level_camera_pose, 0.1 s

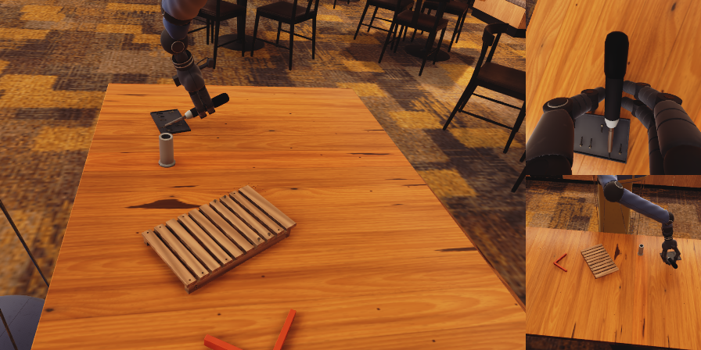R -133 644 1245, 27 91 32, 46 17 -87, 23, tips 0 -23 176, 15 22 178, -15 22 178. Base. Camera 708, 6 58 81, 100 -10 0
R467661561527591532546517413023t500500500i500500500m500500500 B500500500

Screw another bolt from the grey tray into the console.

R470660562526590534547519414008t500522491i500481493m500483494
